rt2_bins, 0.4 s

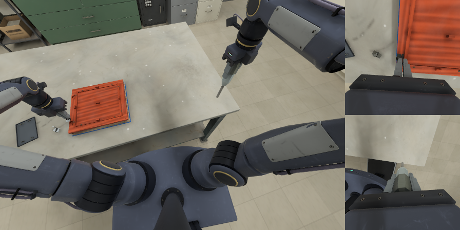R 373 -290 307, 0 1 -100, 37 -93 -1, 34. L 415 479 90, 0 0 -100, 12 -99 0, 2. Base. Camera 35 -9 687, 45 -7 -89, -16 -99 0

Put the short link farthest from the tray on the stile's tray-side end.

0 128 128 128 128 128 128 253 125 128 126 117 126 126 254 128 128 128
